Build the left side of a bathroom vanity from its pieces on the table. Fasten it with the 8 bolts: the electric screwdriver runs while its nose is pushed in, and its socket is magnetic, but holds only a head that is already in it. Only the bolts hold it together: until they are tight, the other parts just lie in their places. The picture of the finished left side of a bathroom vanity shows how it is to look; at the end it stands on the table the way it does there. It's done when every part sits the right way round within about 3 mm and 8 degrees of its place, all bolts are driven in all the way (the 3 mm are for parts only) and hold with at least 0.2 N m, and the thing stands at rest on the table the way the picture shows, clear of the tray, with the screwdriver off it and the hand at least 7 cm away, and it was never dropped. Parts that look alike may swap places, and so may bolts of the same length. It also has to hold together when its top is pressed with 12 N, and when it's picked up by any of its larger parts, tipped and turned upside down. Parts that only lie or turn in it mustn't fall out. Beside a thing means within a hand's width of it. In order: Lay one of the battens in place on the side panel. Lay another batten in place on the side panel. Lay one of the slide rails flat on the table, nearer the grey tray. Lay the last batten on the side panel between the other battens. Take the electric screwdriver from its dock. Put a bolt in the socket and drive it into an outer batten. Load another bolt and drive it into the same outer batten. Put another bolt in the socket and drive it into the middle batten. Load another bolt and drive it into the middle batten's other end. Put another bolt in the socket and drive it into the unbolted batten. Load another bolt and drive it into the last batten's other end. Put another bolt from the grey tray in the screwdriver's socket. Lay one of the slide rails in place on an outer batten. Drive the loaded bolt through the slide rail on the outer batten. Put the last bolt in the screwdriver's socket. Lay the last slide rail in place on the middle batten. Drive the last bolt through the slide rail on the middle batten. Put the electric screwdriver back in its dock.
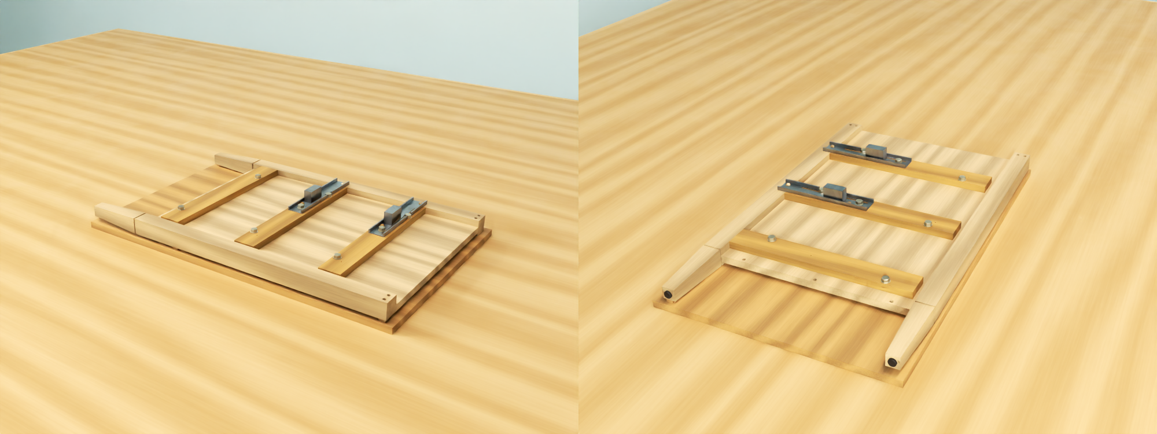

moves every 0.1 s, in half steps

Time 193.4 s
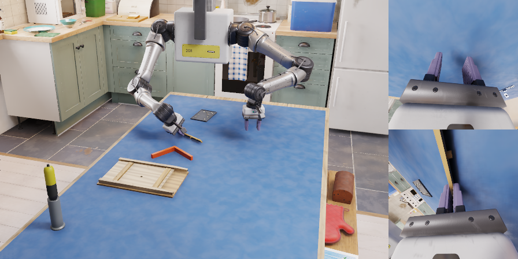C524 R486714722548577542443564448005e430675777 L567704702499600500400499498045e633642751

R500488500 L487494499498500505500
R500474500 L470486502496498511500
R504456498497506499500 L446474506493498518505
R510442498495516498500 L424464506490496526500
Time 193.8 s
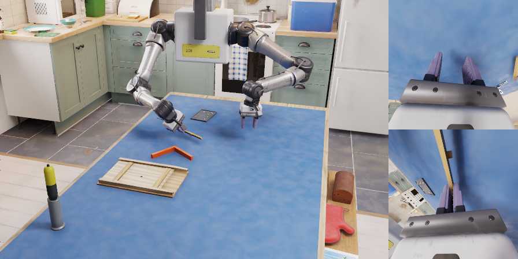C524 R487709722548577541442563448005e428674777 L560700702491600496400491497045e633642751

R518436497491528495500e483510520 L411458506490496533500
R525436498489540489500 L404454504489496535500
R529438496489546485500 L405452506487496536500
R527440497493544483500 L403450507487496536500
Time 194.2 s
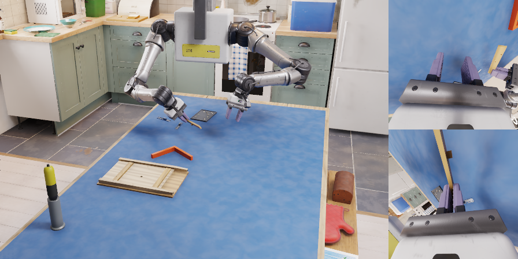C524 R491694722562576520434564461005e424677782 L539689703467593487406466496040e629645749

R525448498495538483500 L401450508487496536500
R521458498496530485500 L402450505487496536500e469516483
R514470498497520488500 L404452504489498535500
R508480499499512492500 L408458505490498533500
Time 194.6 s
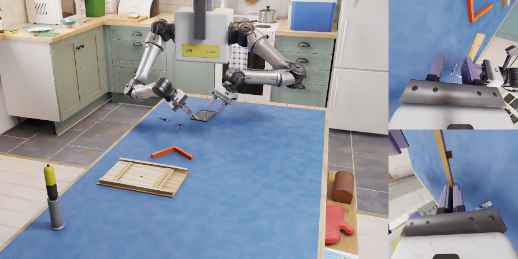C524 R496685721572569502433570474005e423681787 L517678704444580478418442498040e622649745

R504492498498506496500 L417480499491498525500
L430500493494498518500
R500500500 L453514492
L475518493499500503500
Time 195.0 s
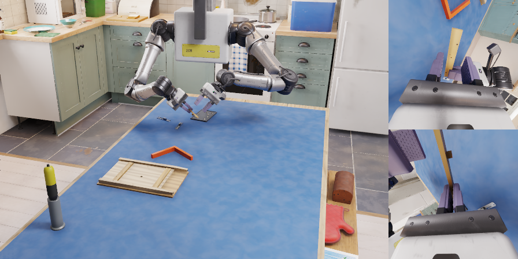C524 R496684721573568499434571475005e424681787 L502676703434571474427432499040e612655742

L490512498
hold
hold
hold
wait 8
